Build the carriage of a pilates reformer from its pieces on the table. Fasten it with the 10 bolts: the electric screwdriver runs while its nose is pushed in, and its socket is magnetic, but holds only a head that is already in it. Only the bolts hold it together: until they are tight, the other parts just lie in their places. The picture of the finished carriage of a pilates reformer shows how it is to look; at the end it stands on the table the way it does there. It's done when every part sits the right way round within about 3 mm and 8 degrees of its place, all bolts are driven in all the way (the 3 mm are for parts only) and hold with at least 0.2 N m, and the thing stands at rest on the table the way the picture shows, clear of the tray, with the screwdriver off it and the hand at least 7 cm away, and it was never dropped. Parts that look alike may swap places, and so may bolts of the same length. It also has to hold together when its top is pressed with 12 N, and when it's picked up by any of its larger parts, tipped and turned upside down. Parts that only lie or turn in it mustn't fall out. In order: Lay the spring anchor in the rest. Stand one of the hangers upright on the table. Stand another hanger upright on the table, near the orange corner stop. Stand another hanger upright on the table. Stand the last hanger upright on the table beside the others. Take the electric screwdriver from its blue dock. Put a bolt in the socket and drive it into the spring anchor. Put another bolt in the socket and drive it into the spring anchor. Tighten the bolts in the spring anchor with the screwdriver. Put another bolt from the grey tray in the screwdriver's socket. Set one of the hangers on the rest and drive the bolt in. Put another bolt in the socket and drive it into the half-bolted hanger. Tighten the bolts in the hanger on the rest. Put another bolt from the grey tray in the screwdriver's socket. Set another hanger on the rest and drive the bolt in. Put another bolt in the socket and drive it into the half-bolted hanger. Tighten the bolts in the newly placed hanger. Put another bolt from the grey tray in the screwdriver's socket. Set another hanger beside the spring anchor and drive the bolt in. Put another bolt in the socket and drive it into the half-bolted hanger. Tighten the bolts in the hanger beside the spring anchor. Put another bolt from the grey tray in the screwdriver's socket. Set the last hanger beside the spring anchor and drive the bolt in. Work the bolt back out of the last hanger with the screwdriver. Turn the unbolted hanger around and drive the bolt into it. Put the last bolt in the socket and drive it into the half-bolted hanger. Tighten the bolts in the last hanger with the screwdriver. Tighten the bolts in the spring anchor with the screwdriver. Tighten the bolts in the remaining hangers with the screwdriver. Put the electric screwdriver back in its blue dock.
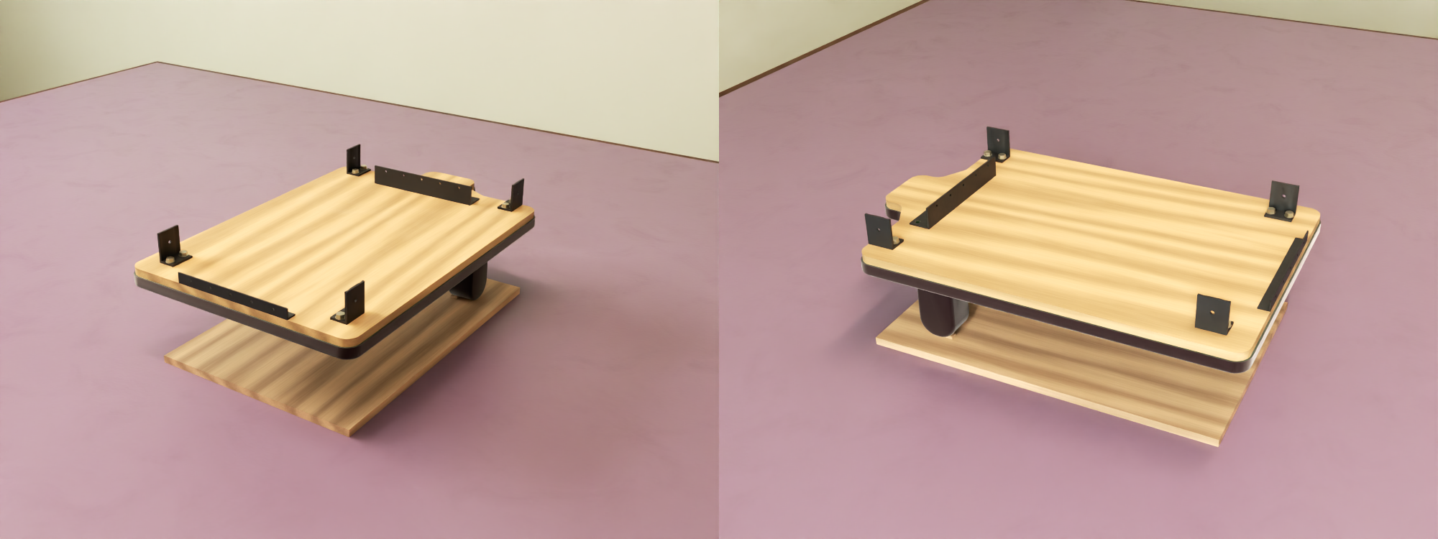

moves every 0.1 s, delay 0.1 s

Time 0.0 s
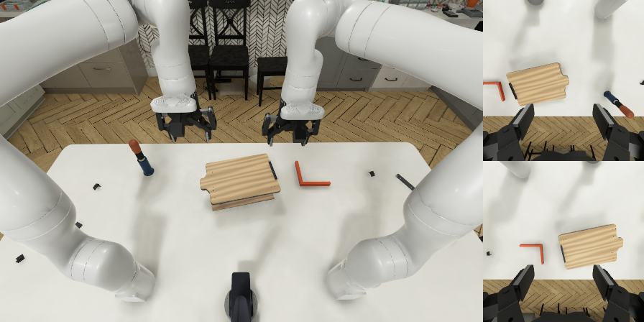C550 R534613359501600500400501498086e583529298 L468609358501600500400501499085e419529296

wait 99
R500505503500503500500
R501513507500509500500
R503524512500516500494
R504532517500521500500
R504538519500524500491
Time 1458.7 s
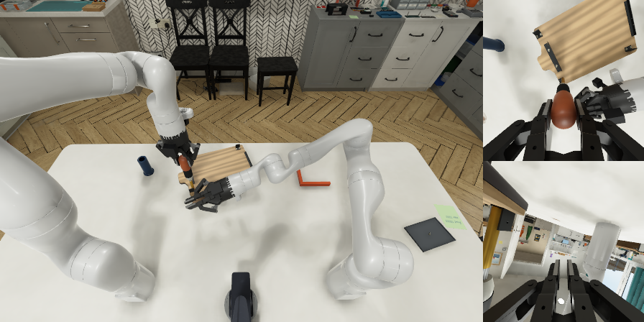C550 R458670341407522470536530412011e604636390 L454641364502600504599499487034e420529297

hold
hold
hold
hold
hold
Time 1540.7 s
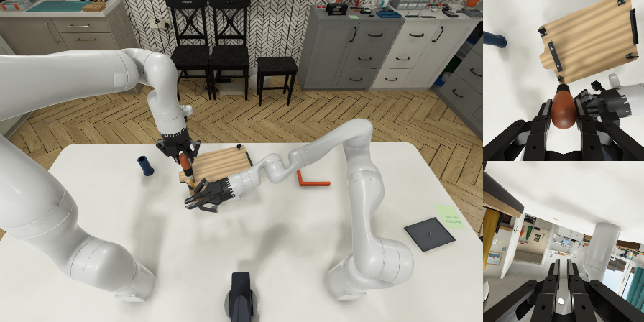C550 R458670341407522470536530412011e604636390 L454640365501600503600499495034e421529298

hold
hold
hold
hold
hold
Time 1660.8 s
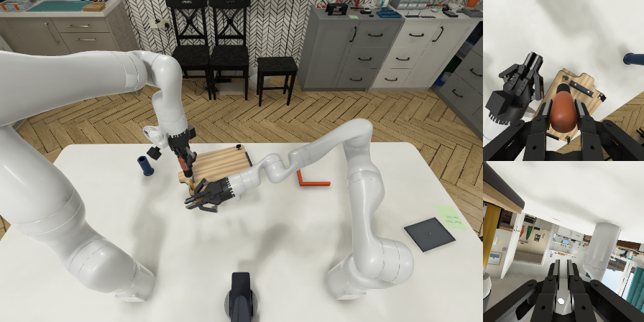C550 R458670341407522470536530412011e604636390 L455642364499600499427500568034e426530300

hold
hold
hold
hold
hold
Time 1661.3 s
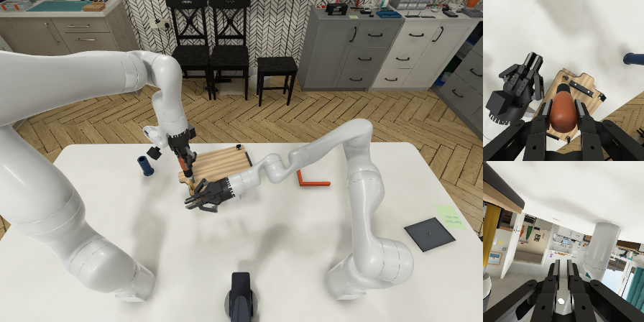C550 R458670341407522470536530412011e604636390 L455642364500600499427500568034e426530300

hold
hold
hold
hold
hold
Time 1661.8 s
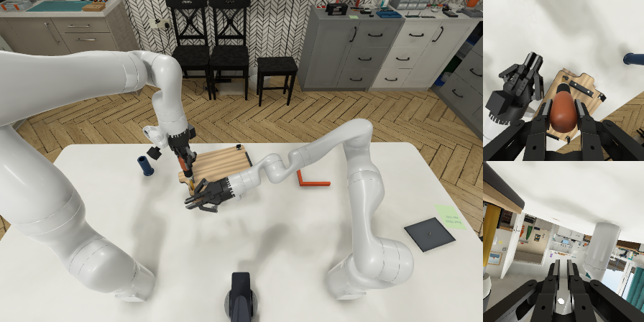C550 R458670341407522470536530412011e604636390 L455642364499600499427500568034e426530300

hold
hold
hold
hold
hold
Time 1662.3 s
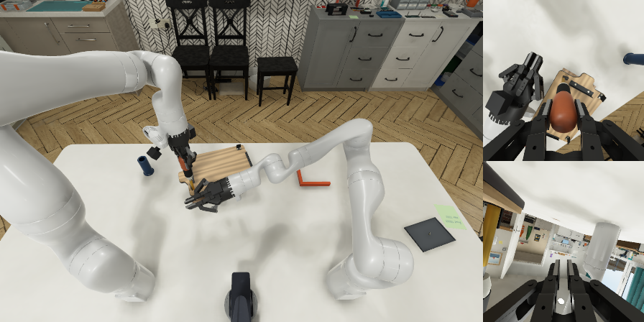C550 R458670341407522470536530412011e604636390 L455642364499600499427500568034e426530300

hold
hold
hold
hold
hold
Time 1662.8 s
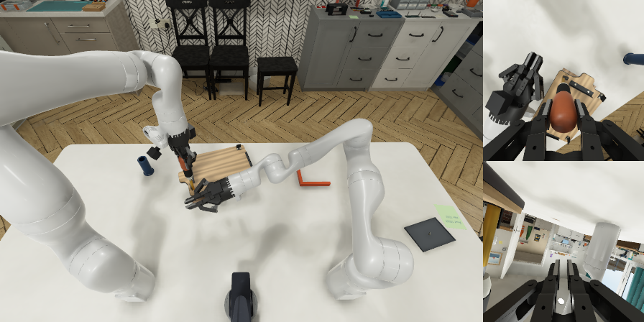C550 R458670341407522470536530412011e604636390 L455642364499600499427500568034e426530300

hold
hold
hold
hold
hold
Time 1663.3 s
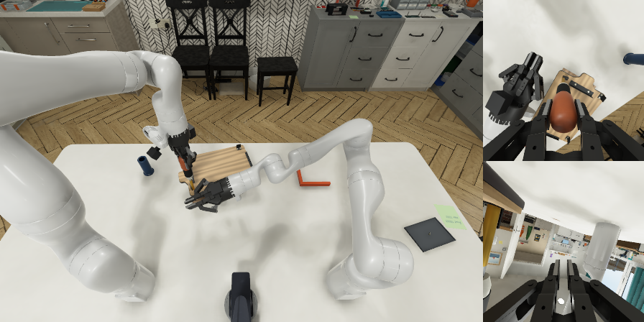C550 R458670341407522470536530412011e604636390 L455642364499600499427500568034e426530300

hold
hold
hold
hold
hold
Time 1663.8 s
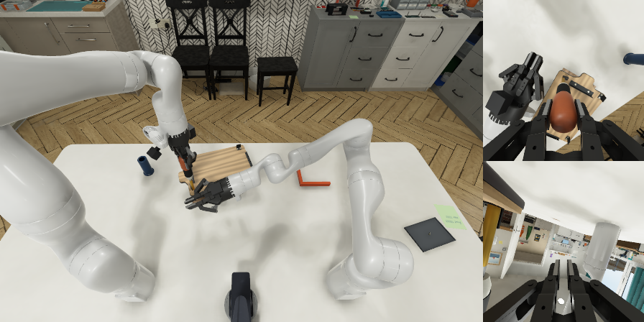C550 R458670341407522470536530412011e604636390 L455642364500600499427500568034e426530300

hold
hold
hold
hold
hold
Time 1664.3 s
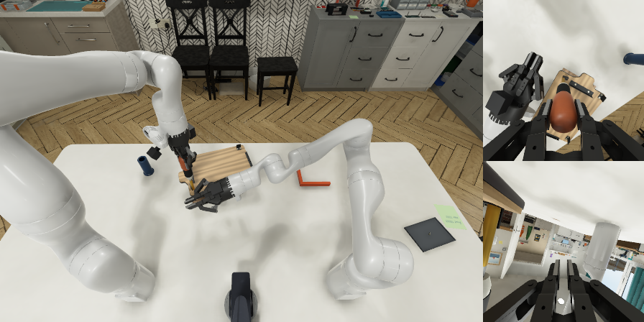C550 R458670341407522470536530412011e604636390 L455642364500600499427500568034e426530300

hold
hold
L500499500500500500515
L500499500500500500512
hold
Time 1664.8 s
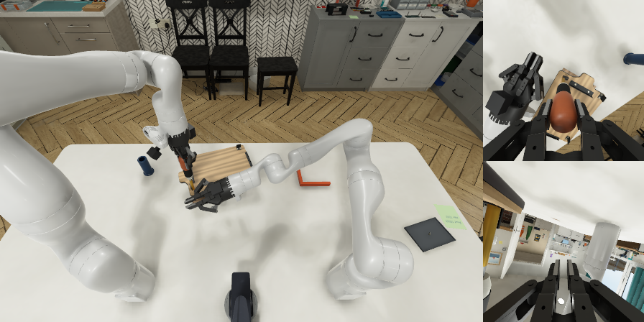C550 R458670341407522470536530412011e604636390 L455642364500600499427500568034e426530300

hold
hold
hold
hold
hold
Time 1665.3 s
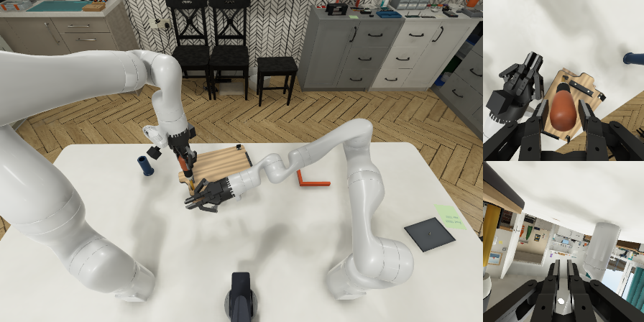C550 R458670341407522470536530412011e604636390 L455642364500600499427500568047e425530300

hold
hold
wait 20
L500500500500502500504
L500501500500510500500
L500501500500519500500
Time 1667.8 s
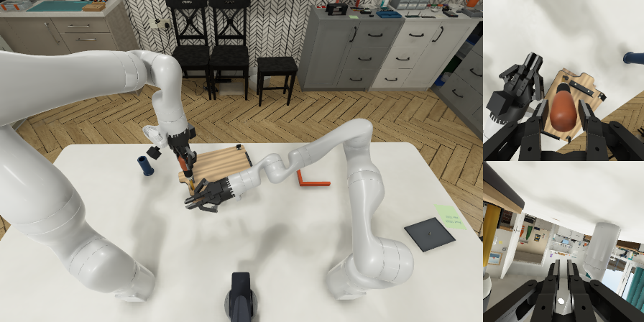C550 R458670341407522470536530412011e604636390 L455642364500600499429500570047e426530300

L499501500500523500500
L499500500500524500500
L500499500500524500500
L500499500501524500500
L500499500501524500500
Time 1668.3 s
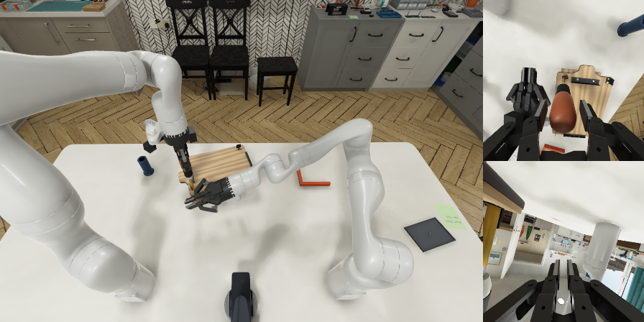C550 R458670341407522470536530412011e604636390 L455642364499600499465500594051e425530300

L500500499500524500500
L500500500500524500500
L500500500500524500500
L500500500500524500500
L500500500500524500500
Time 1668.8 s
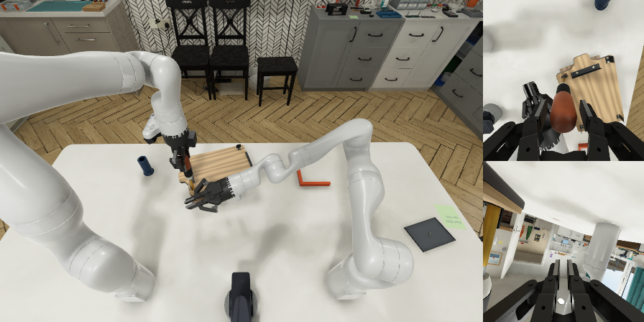C550 R458670341407522470536530412011e604636390 L455642364499600500510500600051e424529300

L500500500500524500500
L501500500500524500500
L500500501500523500500
L500500501500523500500
L500500500500524500500
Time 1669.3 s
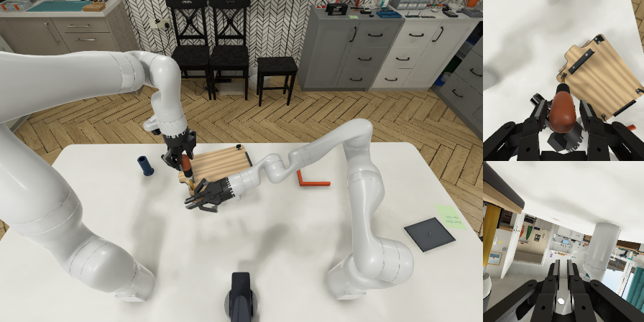C550 R458670341407522470536530412011e604636390 L454642364499600500552500586051e423529300

L500500499500524500500
L500500500501524500500
L500500500501524500500
L500500500500524500500
L500500500500523500500
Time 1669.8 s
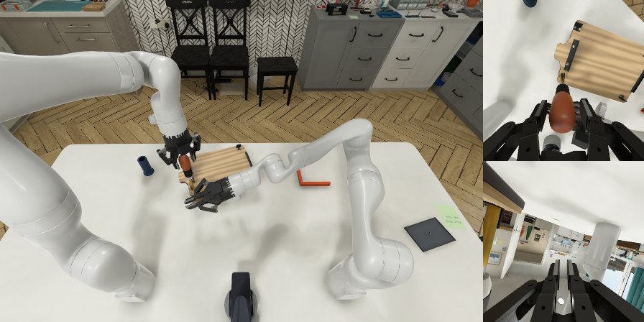C550 R458670341407522470536530412011e604636390 L454642365500600501584500554051e423529300

L500500500500523500500
L500500500500524500500
L500500500500524500500
L500500500500524500500
L500500500500524500500
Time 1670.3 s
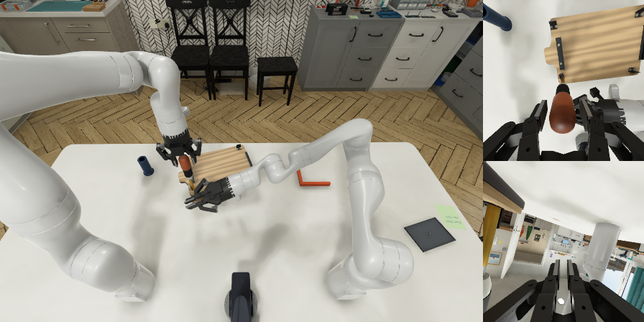C550 R458670341407522470536530412011e604636390 L454642365500600501599500512051e422529300

L500500500500524500500
L500500501500523500500
L499500501500523500500
L500500500500524500500
L500500500500524500500
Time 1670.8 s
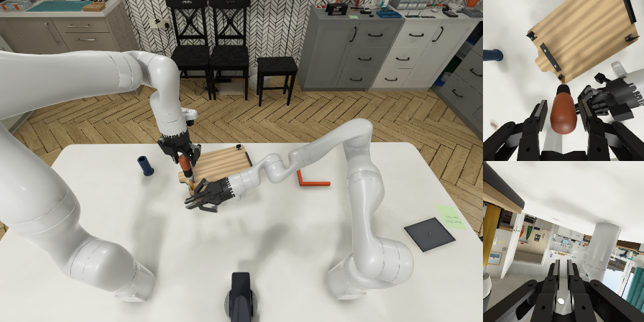C550 R458670341407522470536530412011e604636390 L454642366500600501596500473051e422530301

L500500500500524501500
L500499500500524500500
L500499500500524500500
L500500500500523500500
L501500500500523500500
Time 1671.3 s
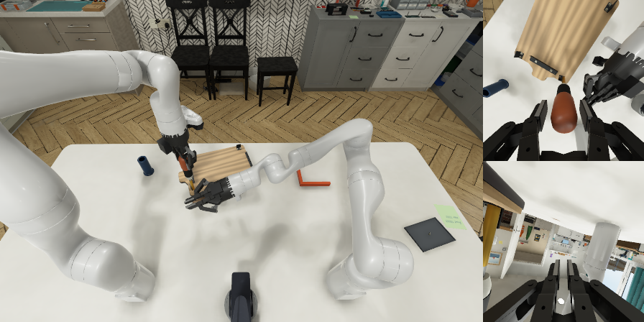C550 R458670341407522470536530412011e604636390 L454642366500600501571500430051e421530301

L500500500500524500500
L499500500500524500500
L500500499500524500500
L500500499500524500500
L500500500500524500500
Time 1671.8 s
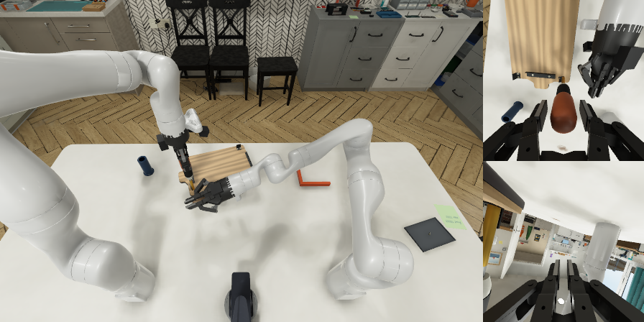C550 R458670341407522470536530412011e604636390 L455642366501600501534500406051e420530301

L500500500500524500500
L500501500500523500500
L500500500500523500500
L500500500500524500500
L500500500500524500500
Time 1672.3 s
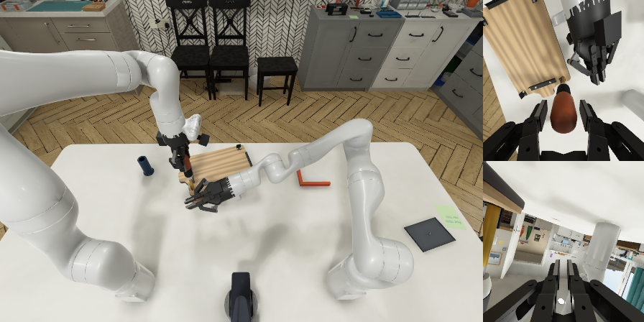C550 R458670341407522470536530412011e604636390 L455642366501600501490501401051e420530302

L499500500500524501500
L500500500500524501500
L501500500500524500500
L500500500499523500500
L500500500499523500500
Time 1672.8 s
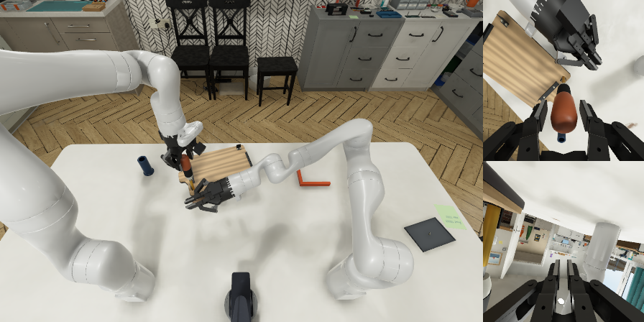C550 R458670341407522470536530412011e604636390 L455642365501600500447501415051e419530302

L500500500500524500500
L499501500500524500500
L500500500500524500500
L500500500500524500500
L500500500500524501500
